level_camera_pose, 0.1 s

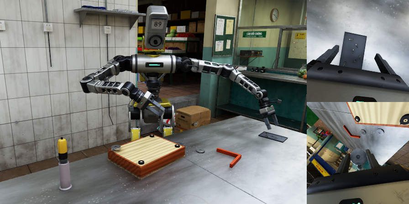R 43 368 1232, 83 56 -9, -38 67 64, 47. L 761 508 1441, 31 88 -36, -72 -3 -69, 109. Base. Camera 587, 0 25 97, 100 -2 0
R511592558583556491462567564047 L690627610531588464428497431109 B500500500

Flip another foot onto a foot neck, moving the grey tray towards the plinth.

R511592558583556491462567564037 L693631611536587466430501428109
